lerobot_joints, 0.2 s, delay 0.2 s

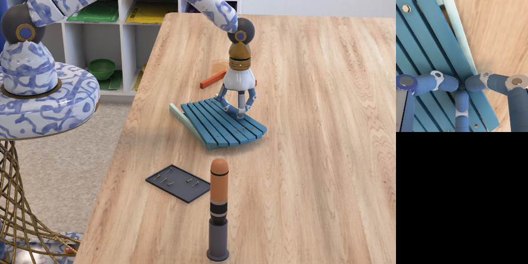R joints -23 59 -18 75 21 49 18, 612 120 35, 0 0 -100, 95 -32 -1, 12, tips 0 -14 132, 12 7 132, -12 7 133. Torso joints 529. Base. Camera 632 -1567 903, -7 87 -48, 100 8 0
{"j1.pos": -23.1, "j2.pos": 59.1, "j3.pos": -18.4, "j4.pos": 75.1, "j5.pos": 21.1, "j6.pos": 49.3, "j7.pos": 18.2, "grip.pos": 8, "thumb_x.pos": 0.0, "thumb_y.pos": -14.1, "thumb_z.pos": 132.0, "index_x.pos": 12.1, "index_y.pos": 6.7, "index_z.pos": 132.3, "middle_x.pos": -12.1, "middle_y.pos": 6.9, "middle_z.pos": 132.5, "t1.pos": 528.5, "forward.pos": 0.0, "left.pos": 0.0, "turn_left.pos": 0.0}

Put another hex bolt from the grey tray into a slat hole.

{"j1.pos": -18.8, "j2.pos": 58.2, "j3.pos": -11.2, "j4.pos": 75.1, "j5.pos": 12.8, "j6.pos": 48.1, "j7.pos": -13.1, "grip.pos": 8, "thumb_x.pos": 0.0, "thumb_y.pos": -13.9, "thumb_z.pos": 131.9, "index_x.pos": 11.7, "index_y.pos": 6.8, "index_z.pos": 132.2, "middle_x.pos": -12.6, "middle_y.pos": 6.7, "middle_z.pos": 132.7, "t1.pos": 528.8, "forward.pos": -0.1, "left.pos": 0.1, "turn_left.pos": 0.0}
